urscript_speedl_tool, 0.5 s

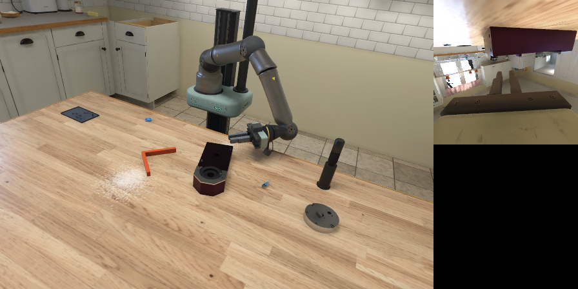R 102 525 886, -97 12 -21, 22 4 -97, 15. Base. Camera 617, 4 53 85, 100 -8 0

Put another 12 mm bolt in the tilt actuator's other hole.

speedl(in_tool([-0.016, -0.094, 0.152, 0.13, 0.34, 0.06]), a=5)
rq_move(220)
set_base([0.000, 0.000, 0.000])
